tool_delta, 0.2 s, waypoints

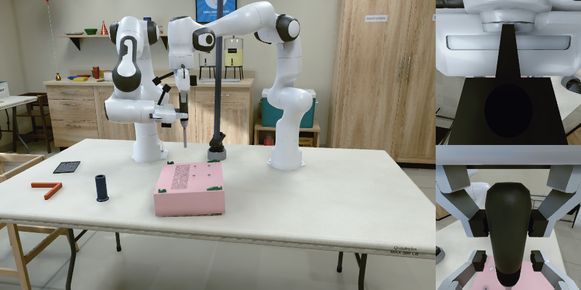R -134 275 1310, 98 8 18, 18 0 -98, 60. L -133 215 1311, 0 100 0, -18 0 98, 33. Camera 617, 0 29 96, 100 1 0

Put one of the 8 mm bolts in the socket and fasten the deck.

R498499485500500500500 L500500499500500500468
